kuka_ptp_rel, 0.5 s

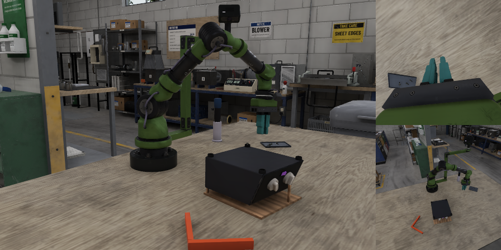R joints -15 40 57 99 -65 82 -97, 257 333 104, 5 -12 -99, -35 -93 9, 12. Camera 821 -805 378, -62 76 -20, 77 64 0

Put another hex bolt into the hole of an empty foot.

PTP_REL {A1 -15.37, A2 14.43, A3 -1.40, A4 -20.83, A5 -2.08, A6 6.39, A7 -14.04}
